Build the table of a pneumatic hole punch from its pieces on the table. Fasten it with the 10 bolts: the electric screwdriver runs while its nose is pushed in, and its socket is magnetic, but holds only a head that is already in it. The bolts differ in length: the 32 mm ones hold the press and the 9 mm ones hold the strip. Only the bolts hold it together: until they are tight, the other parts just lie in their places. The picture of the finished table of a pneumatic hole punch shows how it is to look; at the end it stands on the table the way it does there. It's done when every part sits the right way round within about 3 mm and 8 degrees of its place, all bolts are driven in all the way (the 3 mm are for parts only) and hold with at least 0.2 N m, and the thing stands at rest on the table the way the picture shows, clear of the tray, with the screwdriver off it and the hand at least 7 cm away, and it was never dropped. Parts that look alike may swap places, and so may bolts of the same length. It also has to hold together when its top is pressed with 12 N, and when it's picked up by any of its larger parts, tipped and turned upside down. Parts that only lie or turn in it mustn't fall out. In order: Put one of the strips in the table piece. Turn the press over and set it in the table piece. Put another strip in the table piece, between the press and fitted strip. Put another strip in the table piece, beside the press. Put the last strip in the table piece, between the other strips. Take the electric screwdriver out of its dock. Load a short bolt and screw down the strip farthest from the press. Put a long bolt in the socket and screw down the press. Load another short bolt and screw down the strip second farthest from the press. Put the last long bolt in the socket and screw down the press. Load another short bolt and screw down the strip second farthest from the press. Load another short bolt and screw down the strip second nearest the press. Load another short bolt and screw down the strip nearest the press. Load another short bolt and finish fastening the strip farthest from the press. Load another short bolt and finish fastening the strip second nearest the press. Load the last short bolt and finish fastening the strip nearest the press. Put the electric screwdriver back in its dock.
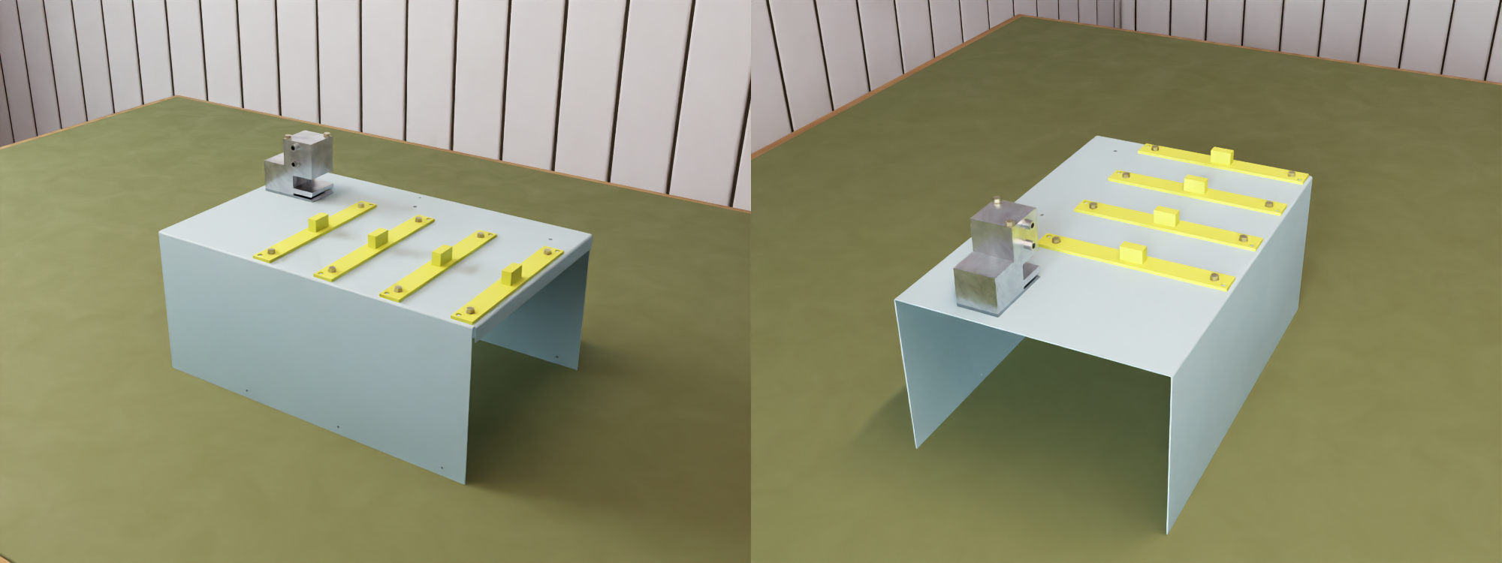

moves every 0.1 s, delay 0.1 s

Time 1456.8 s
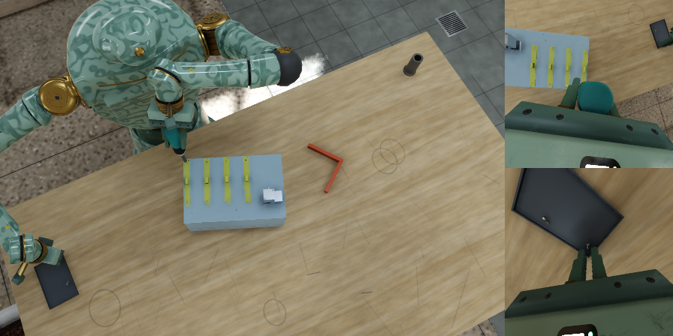C572 R341837288501600500402501521011e300770346 L446765355497589454400501508033e518725394

R497501491 L500507502
R497501491 L500506501
R498502493 L500503501
R499502497499500501500 L500501501
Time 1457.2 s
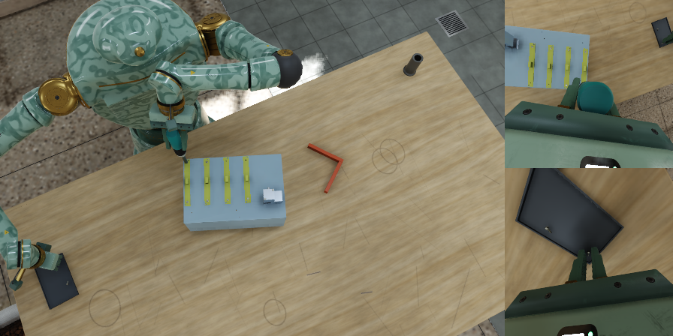C572 R340838285501600501402501521011e301771344 L446768356497589454400501508033e519727393

R499502499 L501500501
R500503501 L501500501
R500503501
R500503501 L500500501
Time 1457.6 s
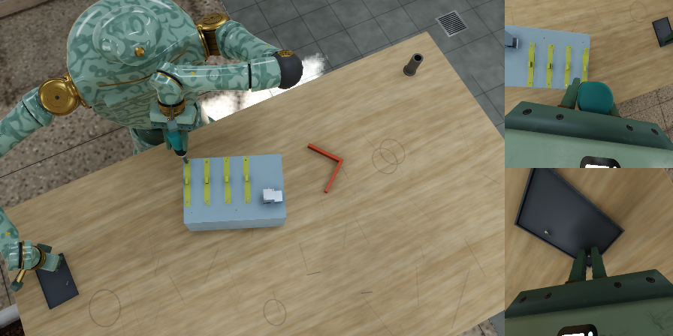C572 R340840284500600500402500521011e302772344 L446769356497589454400501508033e519727393

R500502501 L500500501
R501502500 L500500501
R501501500500500500503
hold
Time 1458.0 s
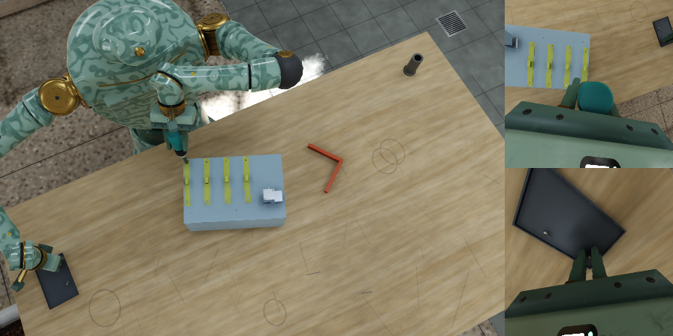C572 R340841284500600500402500521014e302772344 L446769356497589454400501508033e519728393

R500500501500500500492
hold
hold
hold
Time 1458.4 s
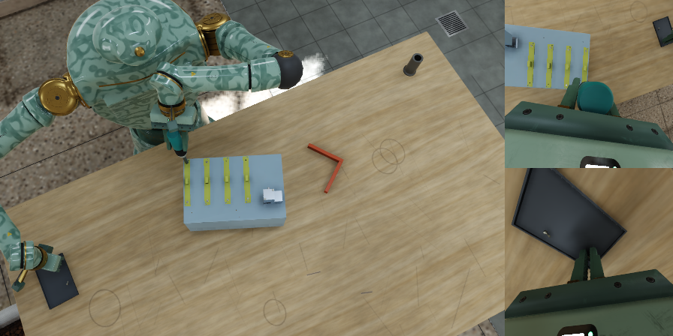C572 R340841284500600500402500521006e302772344 L446769356497589454400501508033e519728393

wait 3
R500498500
R499498498
R499499494
R498500491
R498500490
